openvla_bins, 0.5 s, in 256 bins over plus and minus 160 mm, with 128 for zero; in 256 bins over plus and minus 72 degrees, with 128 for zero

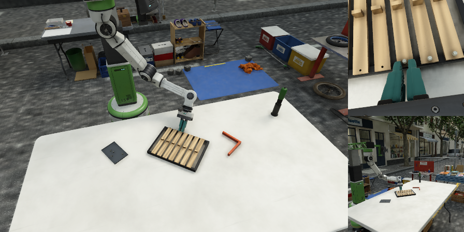R 49 88 1374, -26 96 10, -90 -28 34, 10. Base. Camera 1032, -3 -73 -68

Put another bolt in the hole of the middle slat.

113 115 109 134 143 138 27 128 128 128
